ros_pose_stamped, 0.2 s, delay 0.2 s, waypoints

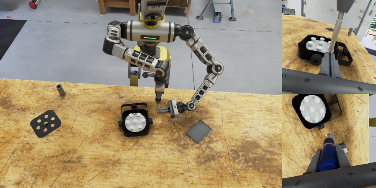R 444 72 278, 0 0 -100, -100 1 0, 34. L 442 83 85, 18 -98 -13, -98 -18 0, 2. Base. Camera 1158 27 1245, -59 -5 -81, -8 100 0
right_pose: {position: {x: 0.4437, y: 0.0717, z: 0.2781}, orientation: {x: -0.704, y: 0.710, z: 0.000, w: 0.001}}
right_gripper: {position: 0.0338}
left_pose: {position: {x: 0.4420, y: 0.0826, z: 0.0849}, orientation: {x: 0.577, y: -0.481, z: 0.505, w: 0.425}}
left_gripper: {position: 0.0017}
base: {forward: 0.0000, left: 0.0000, turn_left: 0.000}

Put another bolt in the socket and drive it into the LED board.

right_pose: {position: {x: 0.4432, y: 0.0742, z: 0.2749}, orientation: {x: -0.702, y: 0.712, z: -0.001, w: 0.000}}
right_gripper: {position: 0.0239}
left_pose: {position: {x: 0.4415, y: 0.0826, z: 0.0852}, orientation: {x: 0.577, y: -0.481, z: 0.505, w: 0.425}}
left_gripper: {position: 0.0000}
base: {forward: 0.0004, left: 0.0001, turn_left: 0.000}
